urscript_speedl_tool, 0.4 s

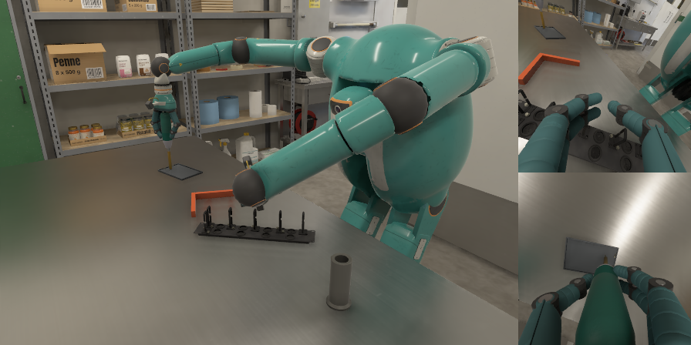R -342 354 1326, -3 100 -1, -89 -2 46, 26, tips 0 -22 145, 12 20 146, -12 22 146. L -3 395 866, 8 47 88, 97 -23 4, 8, tips 0 13 146, 12 -12 147, -12 -13 147. Base. Camera 1259, -1 36 93, 100 2 0

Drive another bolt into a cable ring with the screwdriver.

speedl(in_tool([0.031, -0.081, 0.000, 0.01, 0.00, -0.01]), a=5) # right
rq_move(233) # right
set_thumb([0.000, 0.000, 0.000]) # right
set_index([0.000, 0.000, 0.000]) # right
set_middle([0.000, 0.000, 0.000]) # right
speedl(in_tool([0.000, 0.000, 0.000, 0.00, 0.00, 0.00]), a=5) # left
rq_move(238) # left
set_thumb([0.000, 0.000, 0.000]) # left
set_index([0.000, 0.000, 0.000]) # left
set_middle([0.000, 0.000, 0.000]) # left
set_base([0.000, 0.000, 0.000])
